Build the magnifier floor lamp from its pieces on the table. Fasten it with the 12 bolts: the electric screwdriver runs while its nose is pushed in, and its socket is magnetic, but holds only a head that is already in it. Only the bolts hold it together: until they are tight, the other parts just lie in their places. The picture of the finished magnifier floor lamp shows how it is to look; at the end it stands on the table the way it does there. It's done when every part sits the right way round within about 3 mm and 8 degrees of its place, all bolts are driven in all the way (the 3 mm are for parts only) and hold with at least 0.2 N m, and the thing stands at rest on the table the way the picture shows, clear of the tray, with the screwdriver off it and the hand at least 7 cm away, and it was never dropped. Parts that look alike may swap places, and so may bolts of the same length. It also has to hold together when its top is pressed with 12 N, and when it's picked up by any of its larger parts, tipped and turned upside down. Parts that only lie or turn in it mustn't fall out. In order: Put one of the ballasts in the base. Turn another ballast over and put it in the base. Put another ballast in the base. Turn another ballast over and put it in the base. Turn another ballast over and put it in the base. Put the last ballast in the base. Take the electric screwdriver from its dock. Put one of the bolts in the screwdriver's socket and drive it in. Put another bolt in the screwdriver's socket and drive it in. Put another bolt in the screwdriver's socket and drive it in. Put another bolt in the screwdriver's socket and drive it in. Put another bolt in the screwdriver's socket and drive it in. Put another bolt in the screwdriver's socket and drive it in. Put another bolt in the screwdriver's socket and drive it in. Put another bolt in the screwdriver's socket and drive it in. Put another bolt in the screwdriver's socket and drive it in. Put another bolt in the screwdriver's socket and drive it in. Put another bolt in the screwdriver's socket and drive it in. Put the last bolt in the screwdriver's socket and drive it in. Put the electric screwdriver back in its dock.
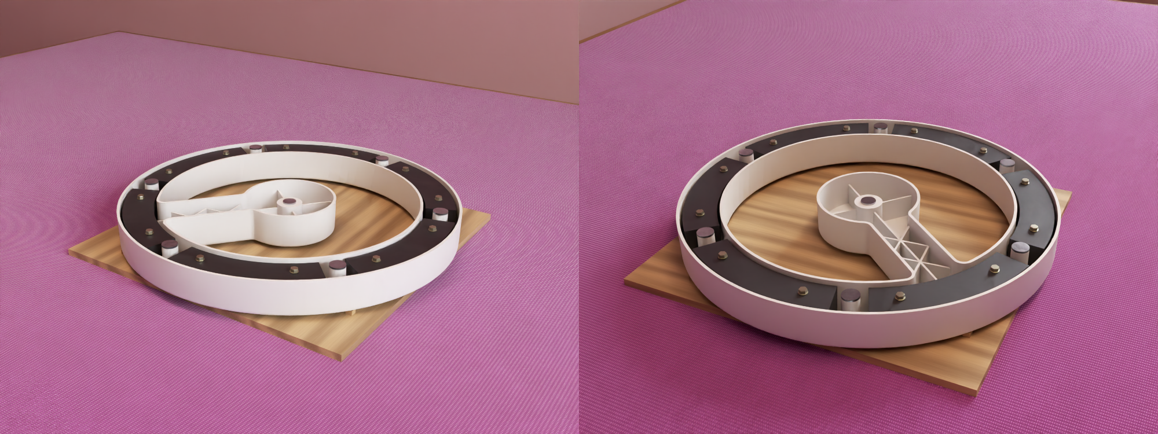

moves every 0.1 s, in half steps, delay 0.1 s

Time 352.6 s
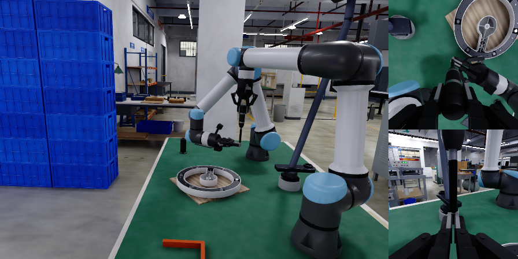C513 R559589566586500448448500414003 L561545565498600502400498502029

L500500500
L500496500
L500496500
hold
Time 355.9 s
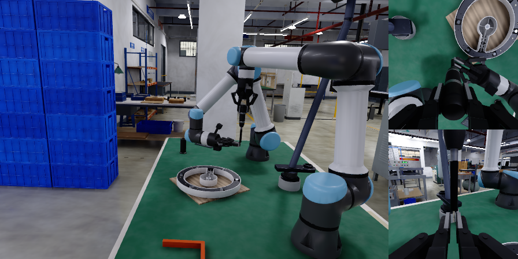C513 R557590568586501449449498414008 L561544564499600502400499502029

R466510557496486518500 L495504465
R464516577496482526500 L481512444
R465518593493478533500 L465520428
R470520602493474535500 L452530419
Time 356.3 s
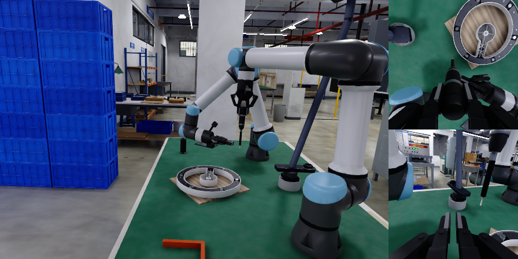C513 R549593584590516459461487409008 L557547553499600502400499502029

R474522606493472535500 L444534414
R474522606493472535500 L444534410498500502500
R472522608492472537500 L445532408
R470522606492472537500 L446532410
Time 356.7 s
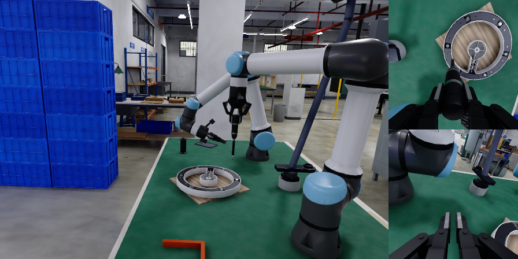C513 R543597607589537474484473405008 L545555534499600502400499502029

R468522605494472538500 L448532415
R468522603494472538500 L447532421
R468520603494470538500 L445532420
R470520602494472538500 L445532420
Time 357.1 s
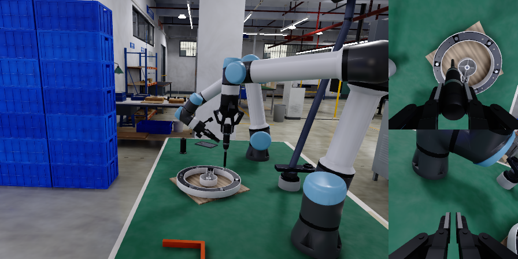C513 R537602629580559488510467406008 L534563516499600502400498502029

R470522604494472538500 L449534425
R470522602494472538500 L461536442
R470522602494472538500 L474536459
R468522603494472538500 L486532477
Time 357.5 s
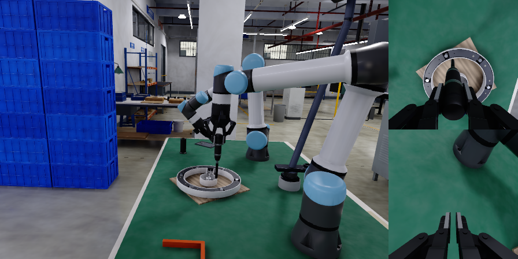C513 R530607651562578497536468412008 L525571503498600502400498502029

R466522603494472538500 L495522491
R466520601494472538500 L498510498
R464520599494474538500 L498502500
R464522601494474540500
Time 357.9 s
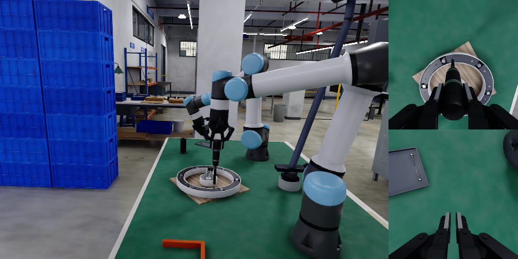C513 R523611673540592502559476423008 L524574501498600501400498502029

R466524603494472540500
R468524603494472538500
R471526592495476536500
R477530572495478532500
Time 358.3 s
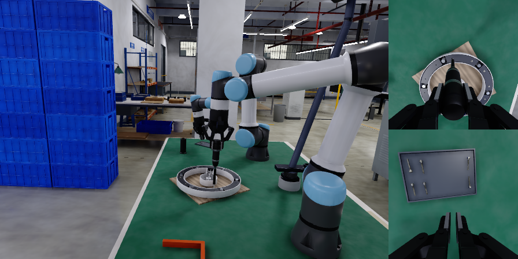C513 R516617695514599501577490437008 L524574502498600501400498502029

R485532549498482526500
R491528527500488520500
R497520512501494512500
R498512504
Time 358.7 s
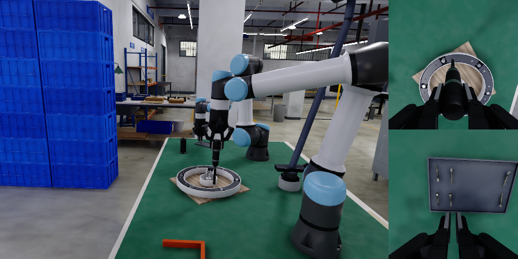C513 R514622702500600500583500444008 L524574502498600501400498502029

R498506502
hold
hold
hold
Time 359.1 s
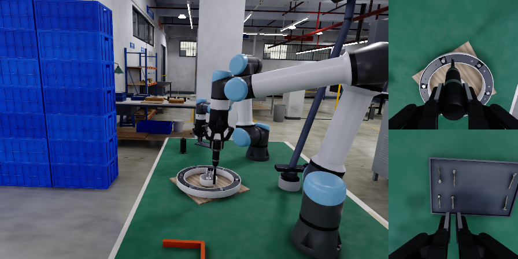C513 R514623702500600500583500444008 L524574502498600501400498502029

hold
hold
hold
hold
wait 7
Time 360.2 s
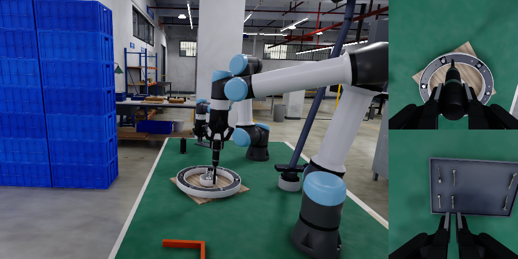C513 R514623702500600500583501444008 L524574502498600501400498502029

hold
hold
hold
hold
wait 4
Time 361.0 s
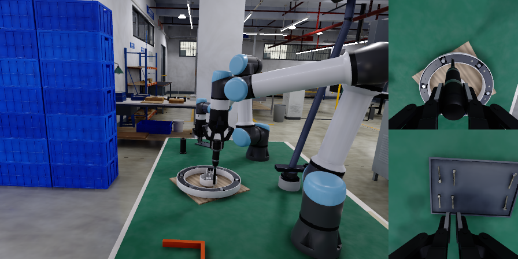C513 R514623702500600500583501444008 L524574502498600501400498502029

hold
hold
hold
hold
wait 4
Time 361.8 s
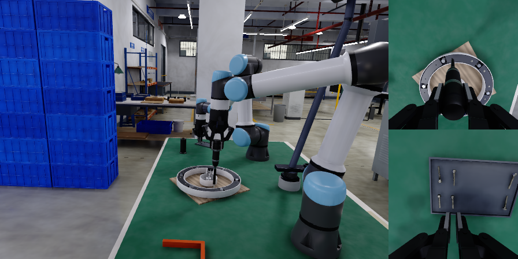C513 R514623702500600500583501444008 L524574502498600501400498502029

L500500500
R502502502498498500500 L502502500
R502506504 L502502500
R504508504 L504504502
R504508504500498500500 L504506502
R503508506 L502506500
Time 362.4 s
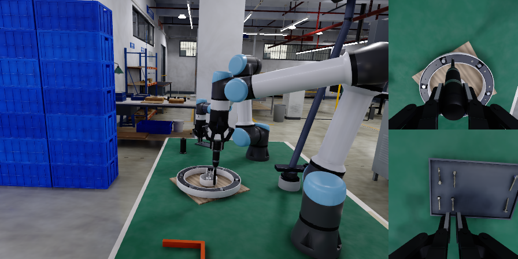C513 R514624703500600499584500445008 L525575502498600501400498502029

R503510506 L500506500
R503510506 L500506500
R504510504 L500504500
R504510504 L500502500
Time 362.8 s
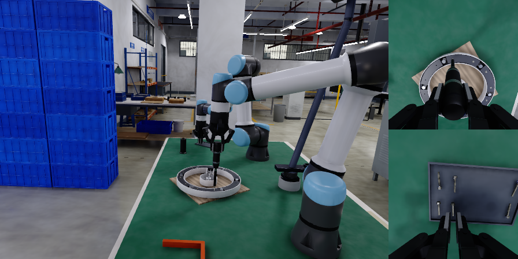C513 R515626704500600499584500446008 L525577502498600501400498502029

R502510502 L500502500
R500508502
R500506500
R500504500
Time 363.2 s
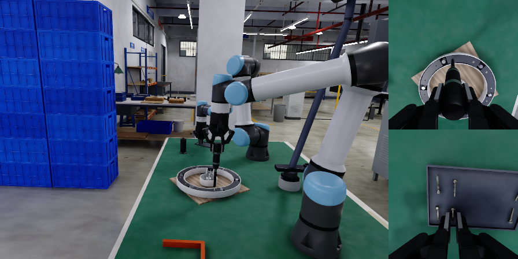C513 R515628705500600499584500446008 L525577502498600501400498502029

R500504500
hold
hold
hold
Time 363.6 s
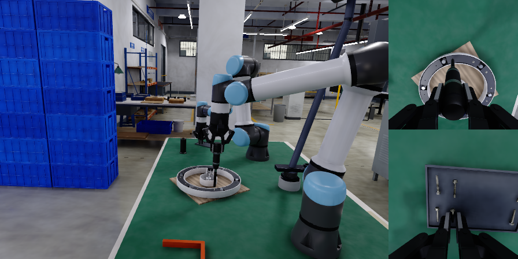C513 R515629705500600499584500446008 L525577502498600501400498502029

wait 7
R500500500498500500495
hold
hold
hold
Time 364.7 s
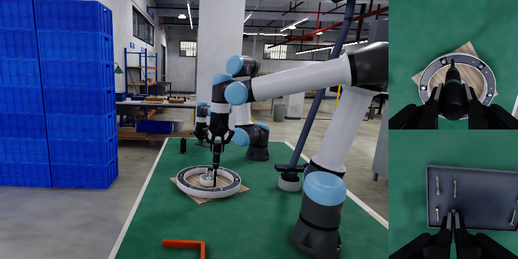C513 R515629705500600499584499446002 L525577502498600501400498502029

R500498500
R500492500 L500502500
R500480498502502498500 L500504500
R503466494503506492500 L500506500
R505454488503510486500 L498508500
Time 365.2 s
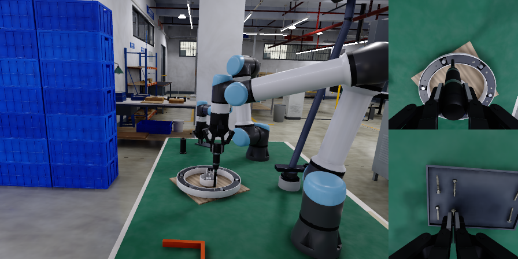C513 R515626704501600500583499445002 L525578502498600501400498502029

R511454469504514480500 L500510500
R517456449506518475500 L500508500
R523468430507520469500 L500508500
R528474414505522466500 L500510500
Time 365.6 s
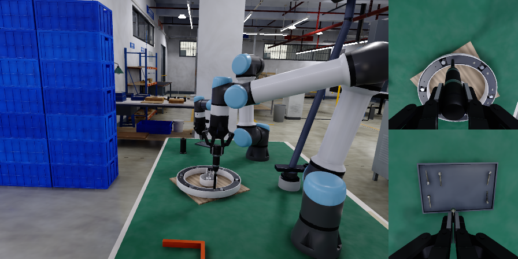C513 R518617696516599502575489435002 L525580502498600501400498502029

R531480407505522466500 L500510500
R531482405507522467500
R531482407507522467500
R531480405505522466500 L500508500
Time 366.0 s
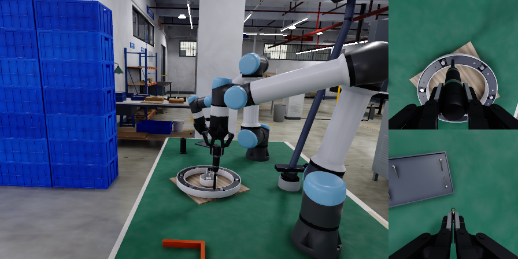C513 R525612676539592503560477423002 L524581502498600501400498502029

R531480403505524466500
R531482405505524466500
R531482405505524466500
R531482405505524466500
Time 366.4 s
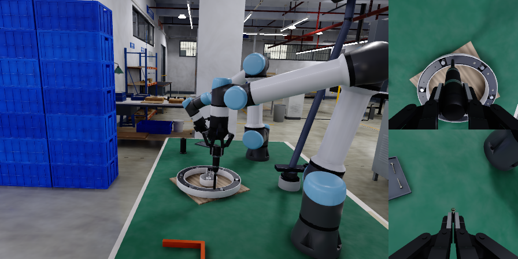C513 R530608659557582500543470414002 L524581502498600501400498502029

R531480405505524466500
R531480403505524466500 L500508498
R531480403505524466500
R529480404505524466500
